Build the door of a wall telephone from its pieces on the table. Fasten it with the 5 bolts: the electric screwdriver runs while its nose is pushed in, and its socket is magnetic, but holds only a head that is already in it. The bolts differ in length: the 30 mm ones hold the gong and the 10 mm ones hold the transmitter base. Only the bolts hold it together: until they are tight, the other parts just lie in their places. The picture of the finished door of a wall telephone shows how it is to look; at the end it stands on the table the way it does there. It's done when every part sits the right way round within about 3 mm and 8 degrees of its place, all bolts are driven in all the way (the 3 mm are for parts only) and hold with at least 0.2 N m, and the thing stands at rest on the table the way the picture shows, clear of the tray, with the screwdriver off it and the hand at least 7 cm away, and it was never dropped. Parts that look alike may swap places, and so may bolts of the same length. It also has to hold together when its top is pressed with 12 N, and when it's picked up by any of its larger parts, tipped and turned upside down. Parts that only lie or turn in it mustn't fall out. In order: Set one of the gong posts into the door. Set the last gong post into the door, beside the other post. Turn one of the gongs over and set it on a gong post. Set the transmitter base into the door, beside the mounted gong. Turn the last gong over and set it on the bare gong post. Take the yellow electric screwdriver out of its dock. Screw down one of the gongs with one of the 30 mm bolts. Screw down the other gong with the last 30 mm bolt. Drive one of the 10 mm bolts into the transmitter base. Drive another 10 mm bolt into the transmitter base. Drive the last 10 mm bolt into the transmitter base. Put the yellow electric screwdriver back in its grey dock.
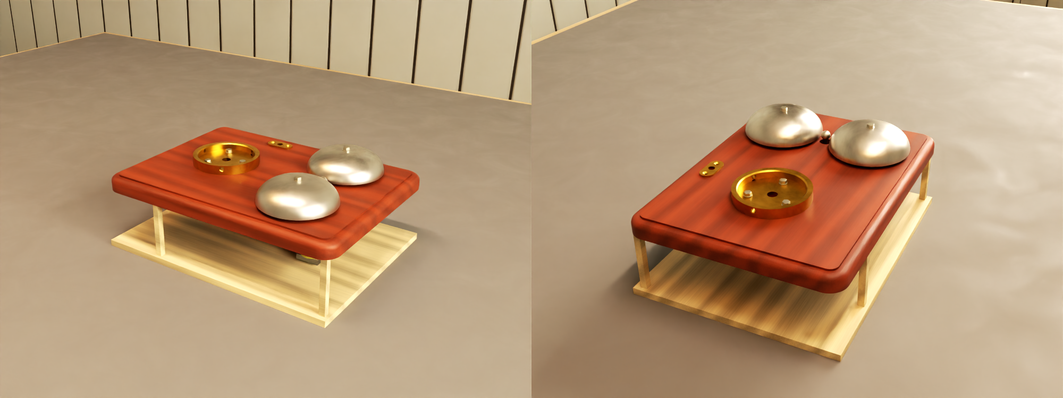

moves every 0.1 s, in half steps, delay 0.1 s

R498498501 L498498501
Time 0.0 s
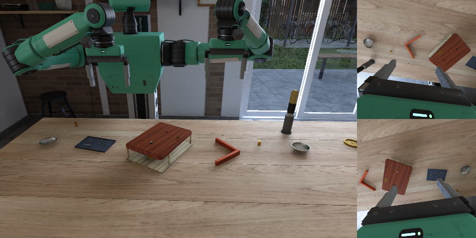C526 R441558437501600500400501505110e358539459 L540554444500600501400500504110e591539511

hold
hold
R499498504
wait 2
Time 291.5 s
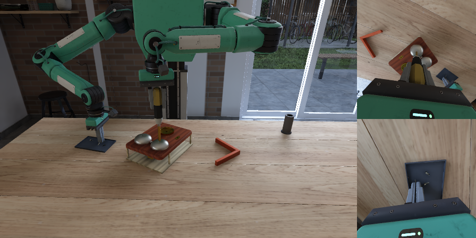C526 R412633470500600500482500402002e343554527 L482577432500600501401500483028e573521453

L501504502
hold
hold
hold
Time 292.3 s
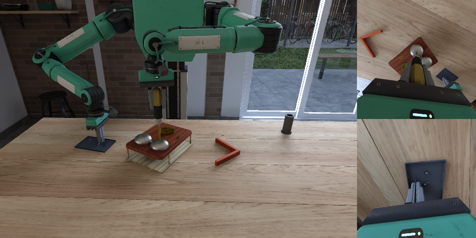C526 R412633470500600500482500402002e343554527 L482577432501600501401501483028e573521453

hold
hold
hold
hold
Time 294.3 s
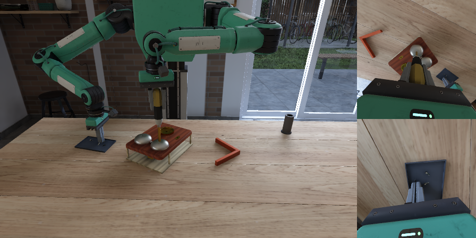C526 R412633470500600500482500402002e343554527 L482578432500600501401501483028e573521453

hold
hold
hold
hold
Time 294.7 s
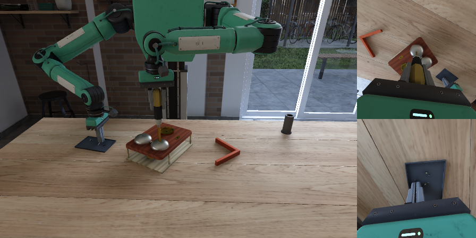C526 R412633470500600500482500402002e343554527 L482578432501600501402501482028e573521453

hold
L501506502
hold
hold
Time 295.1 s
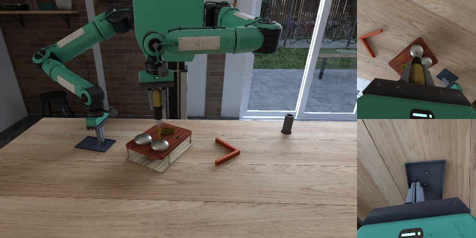C526 R412633470500600500482500402002e343554527 L482578432501600501401501483028e572521453

hold
hold
hold
hold
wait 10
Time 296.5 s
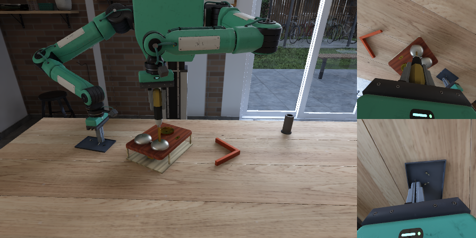C526 R412633470500600500482500402002e343554527 L482578432501600501401501483028e572521453

hold
hold
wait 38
R500490500500498500500
R498476499500494500500
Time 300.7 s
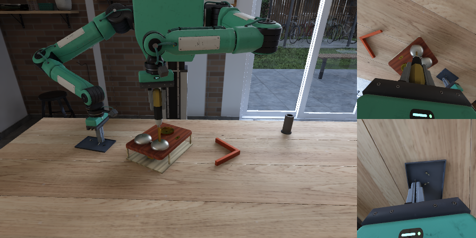C526 R412633470500600500482500402002e343554527 L482578432501600501401501483028e572521453

R498476499499482502500
R500488500497470503500
R498496499497466503500
R498496499499464504500
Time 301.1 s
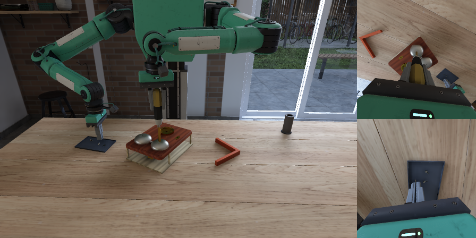C526 R412630470499600499495499400002e342552526 L482578432501600501401501483028e572521453

R498496499499464504500
R499496498499464504500
R499496498499464504500
R498496499499462504500
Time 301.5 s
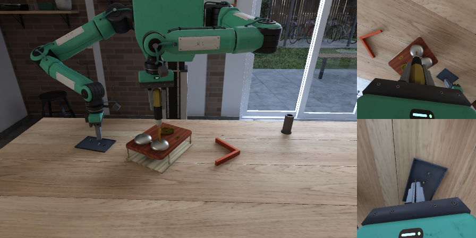C526 R411629469497600498523498403002e341551525 L482578432501600501401501483028e572521453

R498496499499462504500
R499496498499464502500
R499496498499464502500
R499496498497464503500e499488491
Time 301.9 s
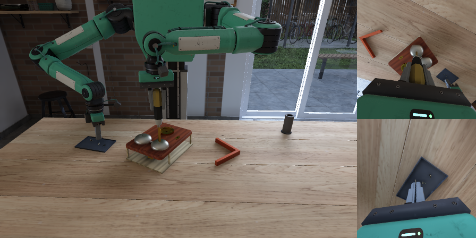C526 R410629469495600496550499413002e341550524 L482578432501600501401501483028e572521453

R499496498497464503500
R499496498499464504500
R499496498497464503500
R499496496493464502500
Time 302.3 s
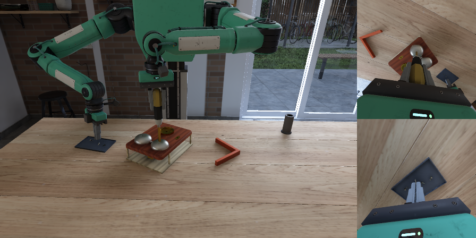C526 R410628468494600493572499430002e340547523 L482578432501600501401501483028e572521453

R499496496493464502500
R499496498493464502500
R501498498494464500500
R501498498494464500500
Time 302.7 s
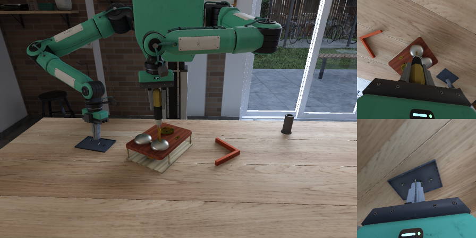C526 R409628467495599487588498453002e339545525 L482578432501600501401501483028e572521453

R501496498493464502500
R501496498493464502500
R499496498493464502500
R499496498493464502500
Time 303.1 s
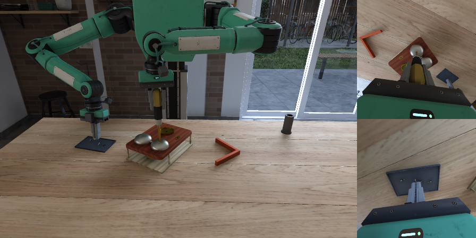C526 R409628466499598481598497480002e338543526 L482578432501600501401501483028e572521453

R501496496494466500500
R501496496494466500500e493482502
R501496498491464501500
R501496498491464501500
